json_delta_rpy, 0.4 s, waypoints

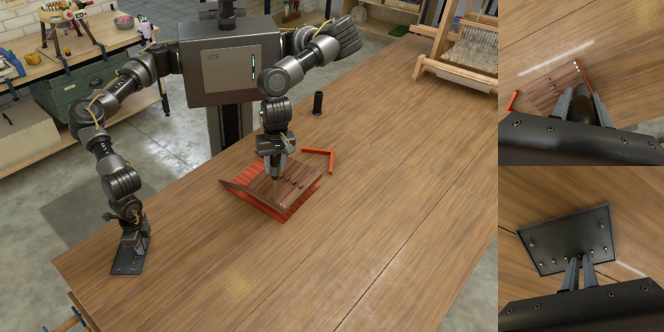R 592 -380 15, 0 0 -100, -97 23 0, 9. L 525 70 225, 0 0 -100, 0 -100 0, 35. Base. Camera 1377 -139 1008, -74 11 -66, 17 98 -3

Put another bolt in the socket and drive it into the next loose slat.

{"right": {"position": {"x": 0.1, "y": -0.1, "z": -0.3}, "grip": 0.05}, "left": {"position": {"x": -0.2, "y": -0.4, "z": 0.1}, "grip": 0.22}}
